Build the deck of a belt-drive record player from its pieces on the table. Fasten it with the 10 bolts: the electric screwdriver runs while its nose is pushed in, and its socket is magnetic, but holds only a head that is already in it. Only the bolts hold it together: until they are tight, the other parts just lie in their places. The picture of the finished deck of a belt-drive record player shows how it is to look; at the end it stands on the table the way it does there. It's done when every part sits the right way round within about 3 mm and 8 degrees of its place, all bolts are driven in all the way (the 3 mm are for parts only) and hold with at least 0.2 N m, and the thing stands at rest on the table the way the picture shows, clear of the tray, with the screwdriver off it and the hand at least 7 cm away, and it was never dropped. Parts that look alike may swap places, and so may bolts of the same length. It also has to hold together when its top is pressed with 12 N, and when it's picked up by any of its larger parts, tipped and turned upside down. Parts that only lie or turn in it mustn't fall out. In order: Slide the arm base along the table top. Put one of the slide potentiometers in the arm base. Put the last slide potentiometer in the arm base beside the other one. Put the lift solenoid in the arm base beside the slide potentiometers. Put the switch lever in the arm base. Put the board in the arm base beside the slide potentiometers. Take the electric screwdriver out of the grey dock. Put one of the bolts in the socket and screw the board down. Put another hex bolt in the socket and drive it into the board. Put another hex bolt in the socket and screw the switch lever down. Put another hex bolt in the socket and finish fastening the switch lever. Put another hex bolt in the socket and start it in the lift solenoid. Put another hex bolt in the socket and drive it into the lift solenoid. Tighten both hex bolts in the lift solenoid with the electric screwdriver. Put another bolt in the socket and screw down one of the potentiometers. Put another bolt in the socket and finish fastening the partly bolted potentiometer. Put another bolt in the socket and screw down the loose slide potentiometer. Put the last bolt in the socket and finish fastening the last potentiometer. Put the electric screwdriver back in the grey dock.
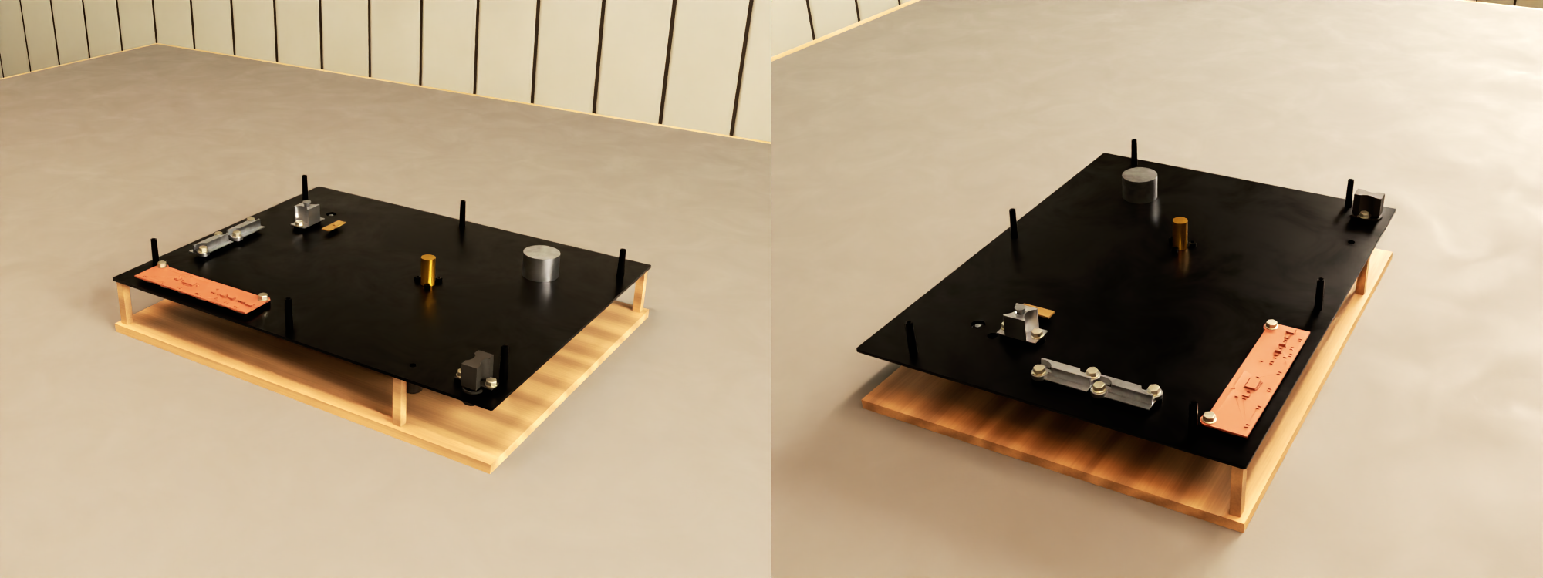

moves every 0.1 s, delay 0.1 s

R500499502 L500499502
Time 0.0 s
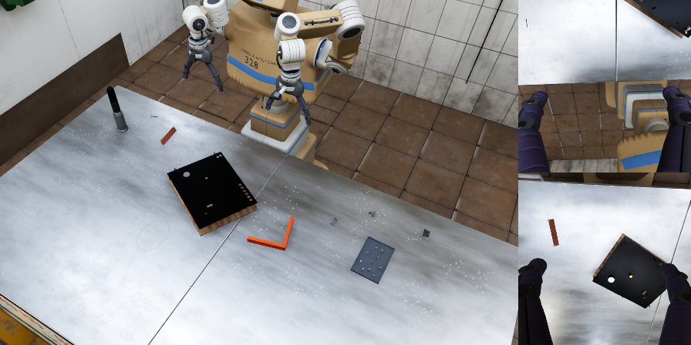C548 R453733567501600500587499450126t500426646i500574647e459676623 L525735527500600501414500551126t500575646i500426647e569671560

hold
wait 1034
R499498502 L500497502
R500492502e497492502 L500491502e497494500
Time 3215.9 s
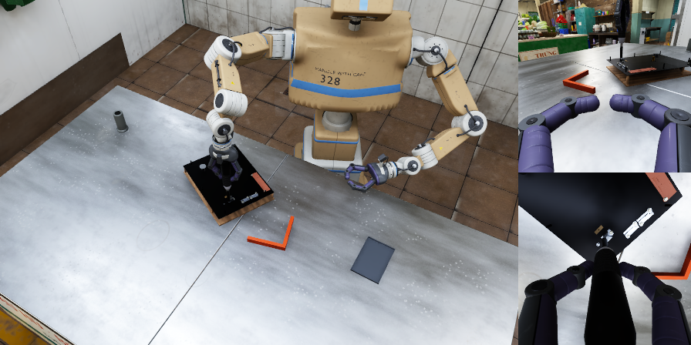C548 R474773491503600498596496471022t500482645i500521646e474691545 L577788498403503475475500597009t500513630i500487631e690764545

R501499502500519500500
R501499502500519500500
R501499502500519500500
R501499501500517500500
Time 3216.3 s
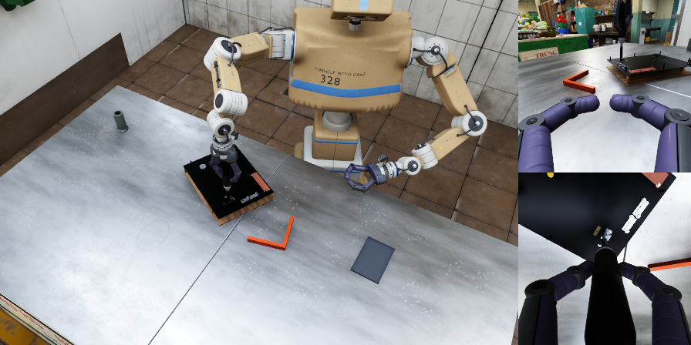C548 R475773491502600498585497447022t500482645i500521646e473693545 L577788498403503475475500597009t500513630i500487631e690764545

R501499502500514500500e503500497
R501499502500504500500
R500499501500492500500
R500499501500485500500
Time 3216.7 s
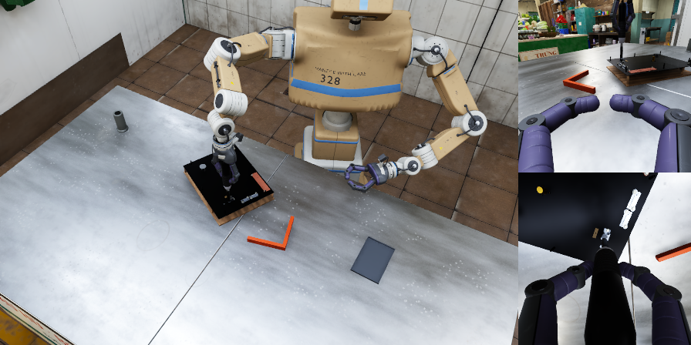C548 R475773491502600498577497436022t500482645i500521646e473692544 L577788498403503475475500597009t500513630i500487631e689764545

R501499501500484500500
R501500501500488500500
hold
hold
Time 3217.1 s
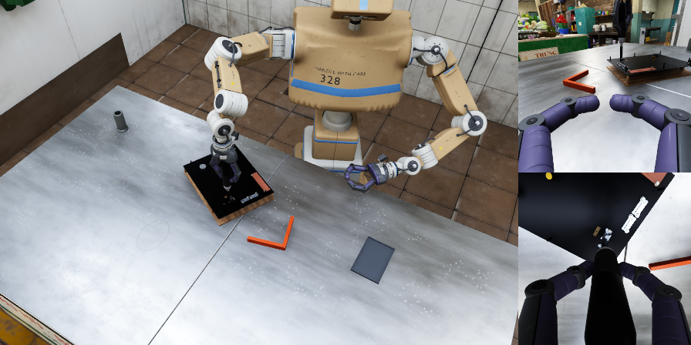C548 R475773491503600498588497452022t500482645i500521646e474692544 L577788498403503475475500597009t500513630i500487631e689764545

hold
hold
hold
hold
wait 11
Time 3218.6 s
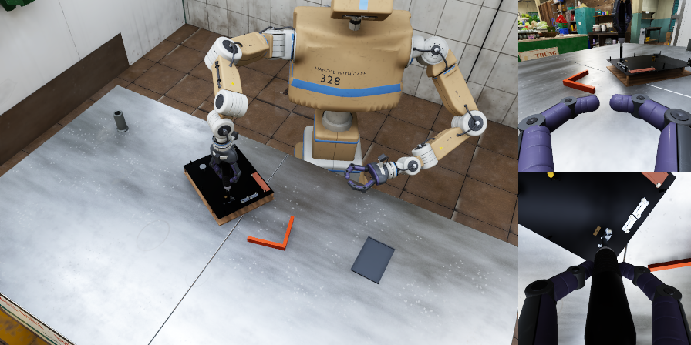C548 R475773491503600498588497453022t500482645i500521646e474692544 L577788498403503475475500597009t500513630i500487631e689764545

hold
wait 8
R501498501
R501497501499499500500
R501498501499494500500
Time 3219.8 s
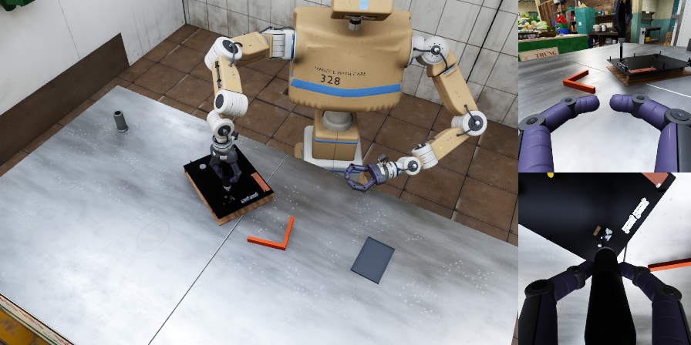C548 R475773491503600498588497453022t500482645i500521646e474692544 L577788498403503475475500597009t500513630i500487631e689764545

R501499501500488500500
R501499502500485500500
R501499502500485500500
R500499502500495500500
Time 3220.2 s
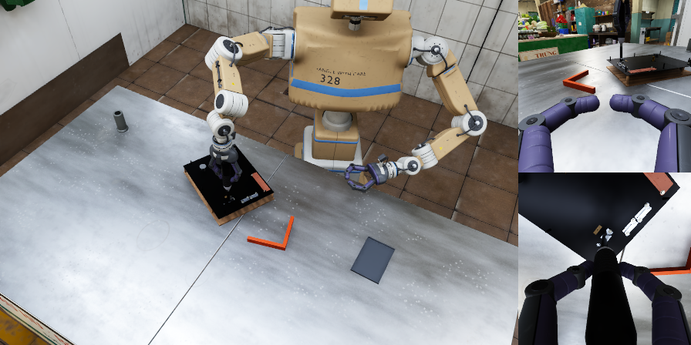C548 R475773491503600498595497469022t500482645i500521646e474691544 L577788498403503475475500597009t500513630i500487631e689764545

R501499502500509500500
R501499502500517500500
R500499502500519500500
R500499502500519500500
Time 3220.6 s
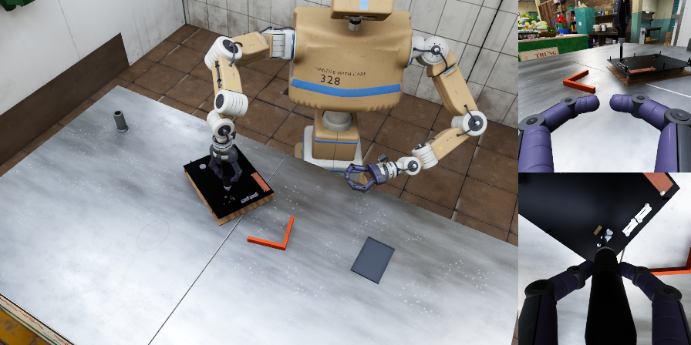C548 R475773491503600498590497457022t500482645i500521646e474692544 L577788498403503475475500597009t500513630i500487631e689764545

R501499503500519500500
R501499502500516500500
R501499502500511501500
R502499502500501500500
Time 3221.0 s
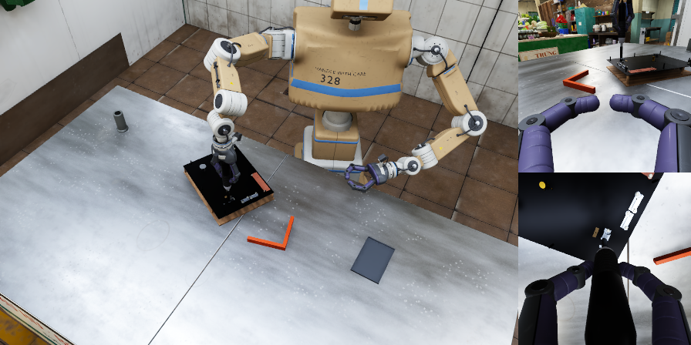C548 R475773491502600498577497436022t500482645i500521646e473693544 L577788498403503475475500597009t500513630i500487631e689764545

R501500502500489500500
R500500502500484500500
R501500502500485500500e505497499
R501500501500490500500
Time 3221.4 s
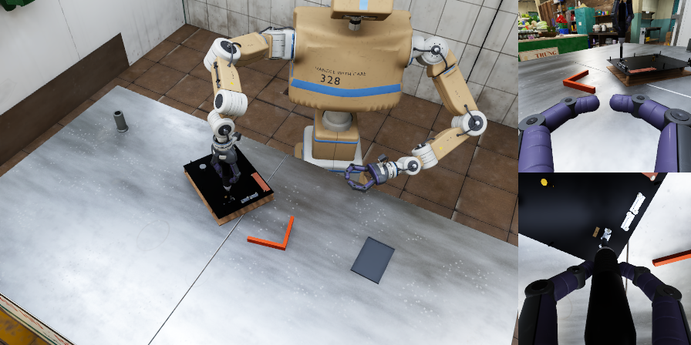C548 R475773491502600498585497447022t500482645i500521646e473692545 L577788498403503475475500597009t500513630i500487631e689764545

R501499502500495500500
hold
hold
hold
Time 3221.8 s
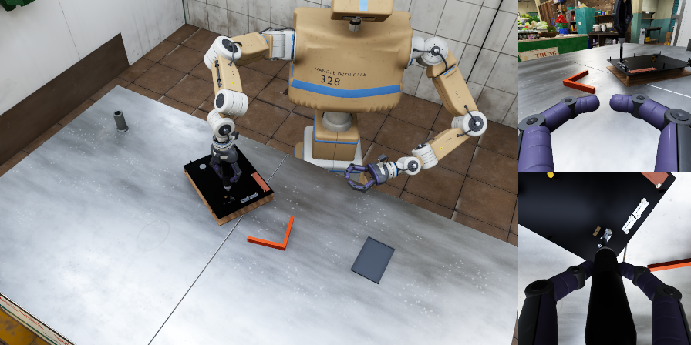C548 R475773491502600498588497453022t500482645i500521646e474691545 L577788498403503475475500597009t500513630i500487631e690764545

hold
hold
hold
hold
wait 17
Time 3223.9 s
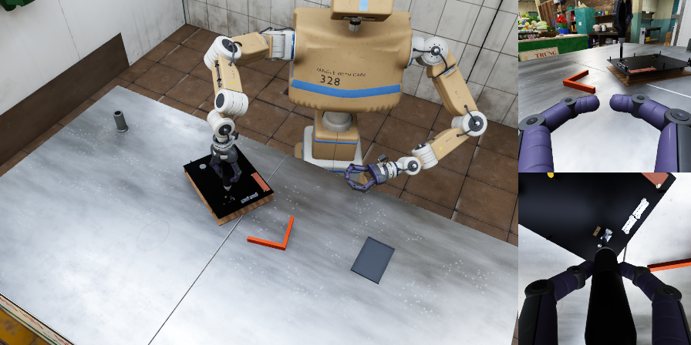C548 R475773491502600498588497453022t500482645i500521646e474691545 L577788498403503475475500597009t500513630i500487631e690764545

hold
R500499501
R500498501
R500498501500497500500
R500499501500489500500
R500500501500484500500
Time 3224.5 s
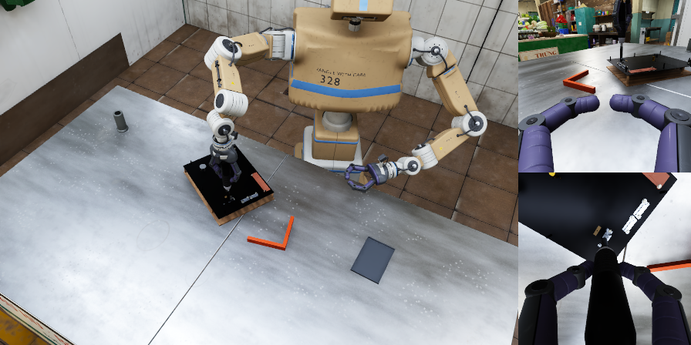C548 R475773491503600498591497459022t500482645i500521646e474691545 L577788498403503475475500597009t500513630i500487631e690764545

R501500500500481500500
R501500500500481501500
R501500500500481501500
R500500501500481500500
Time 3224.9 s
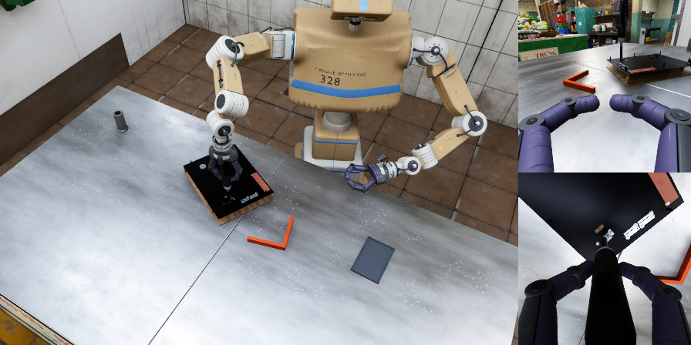C548 R474773491503600499599497485022t500482645i500521646e476690544 L577788498403503475475500597009t500513630i500487631e690764545

R501499501499481500500
R501499501499488500500
R501499501500502500500
R501500501500514500500
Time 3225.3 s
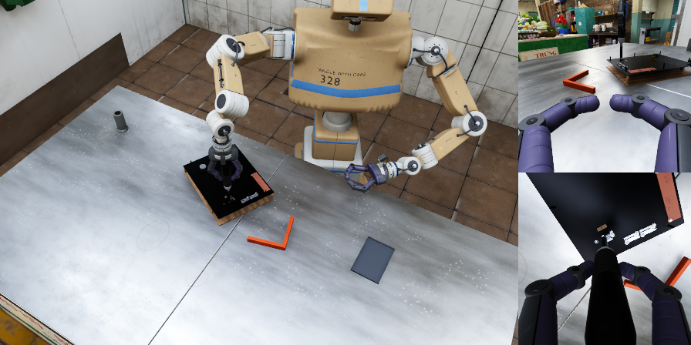C548 R474773491503600500600497500022t500482645i500521646e476690544 L577788498403503475475500597009t500513630i500487631e690764545

R500499501499519500500
R500499502499520500500
R501499502500519500500
R501499502500519500500
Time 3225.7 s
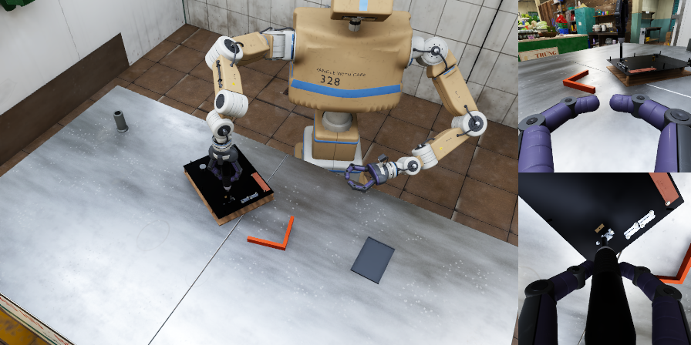C548 R474773491503600499596497473022t500482645i500521646e475691544 L577788498403503475475500597009t500513630i500487631e690764545

R501499502500519500500
R501499502500519500500
R501499502500519500500
R501499502500519500500
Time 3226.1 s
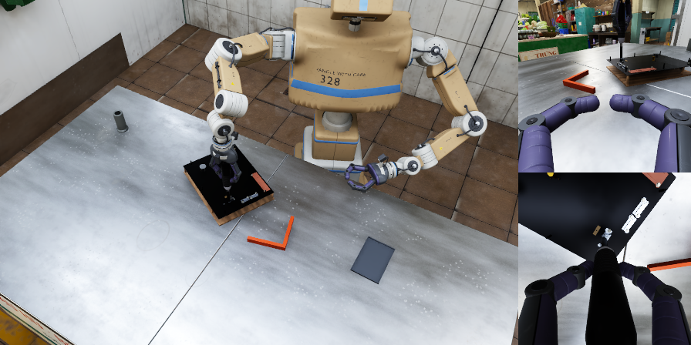C548 R475773490502600498585497447022t500482645i500521646e474693544 L577788498403503475475500597009t500513630i500487631e690764545

R501499502500519500500
R501499502500519500500e501501498
R501499502500518500500
R500499502500518500500e503499499
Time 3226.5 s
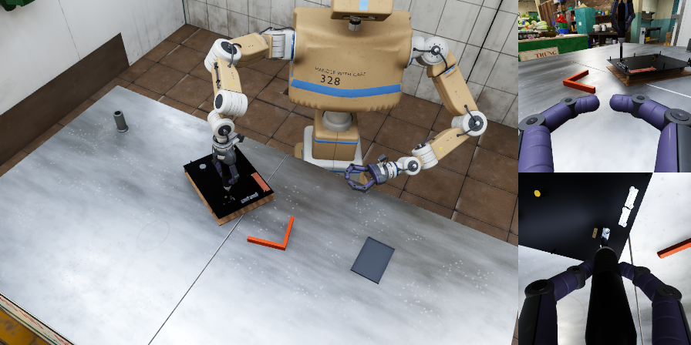C548 R475773490502600497567497426022t500482645i500521646e473693544 L577788498403503475475500597009t500513630i500487631e689764545

R500499502500519500500
R501499502500512500500
R501500502500497500500
R501500502500486500500
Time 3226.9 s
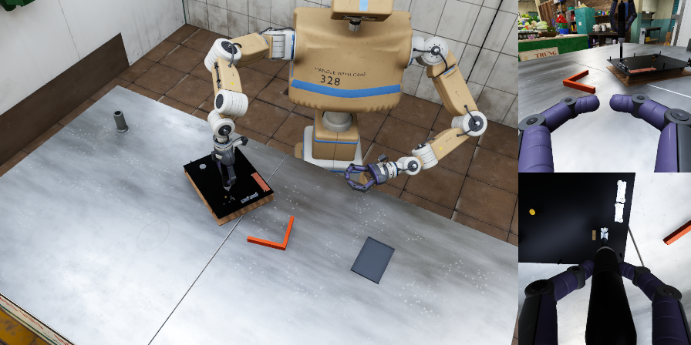C548 R475773490501600497556497417022t500482645i500521646e474693544 L577788498403503475475500597009t500513630i500487631e690764545

R500500502500481500500
R500499501500480500500
R500499501500480500500
R500500501500481500500
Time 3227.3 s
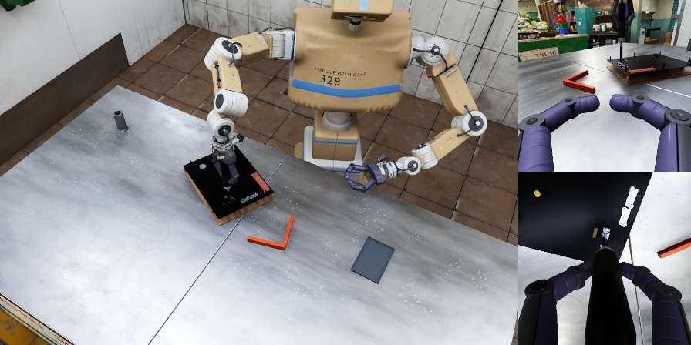C548 R475773490502600498576497435022t500482645i500521646e474692544 L577788498403503475475500597009t500513630i500487631e690764545

R501500501500481501500
R501500501500484501500
R501500502500491500500
hold
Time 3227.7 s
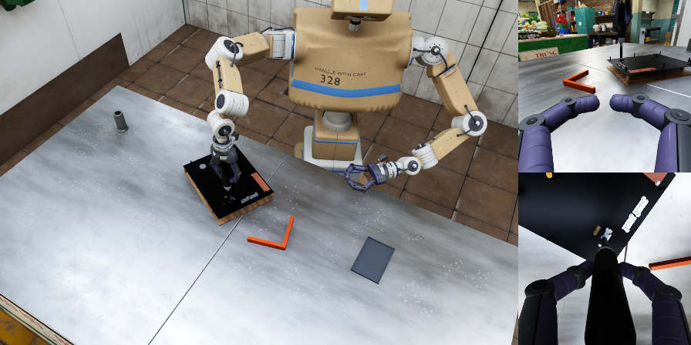C548 R475773491502600498588497453022t500482645i500521646e475691544 L577788498403503475475500597009t500513630i500487631e690764545

hold
hold
R501499501
hold
hold
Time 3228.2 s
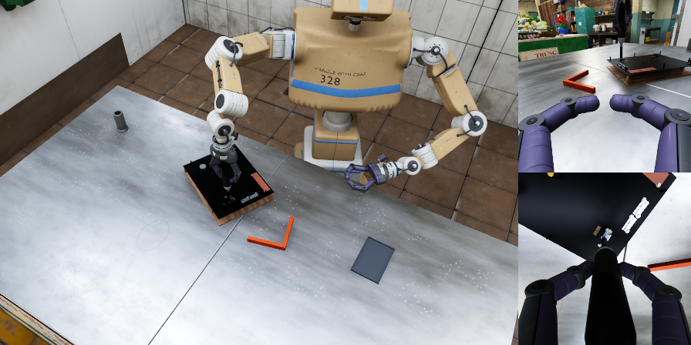C548 R475773491503600498588497453022t500482645i500521646e475691544 L577788498403503475475500597009t500513630i500487631e690764545

hold
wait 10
R500498502
R501493502
R502488502
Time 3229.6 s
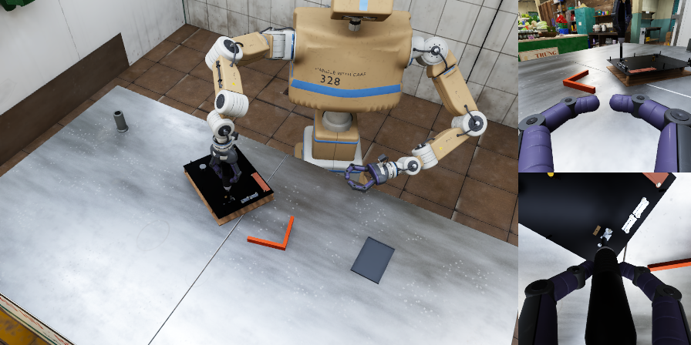C548 R475773491503600498588497453022t500482645i500521646e475691544 L577788498403503475475500597009t500513630i500487631e690764545

R502485502
R501486502
R500491502
hold
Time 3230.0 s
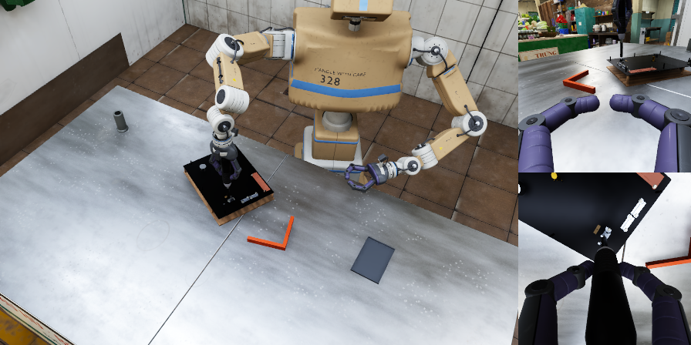C548 R475768491503600498588497453022t500482645i500521646e476689545 L577788498403503475475500597009t500513630i500487631e690764545

hold
hold
hold
hold
hold
hold
hold
hold
hold
hold
Ri500459476
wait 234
R500500502499502500500
R499503502498504500500
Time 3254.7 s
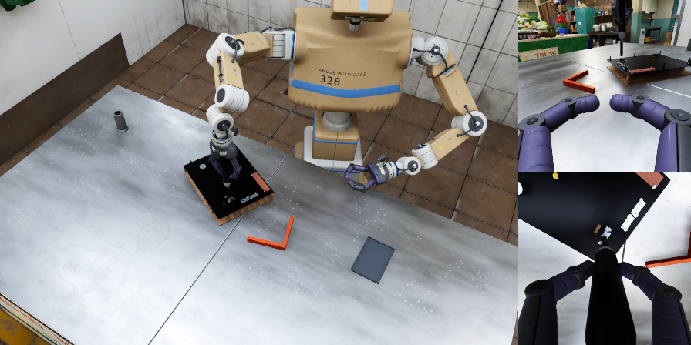C548 R475768491502600498588497453022t500482645i500521646e475689545 L577788498403503475475500597009t500513630i500487631e690764545

R499503502498504499500
hold
hold
hold
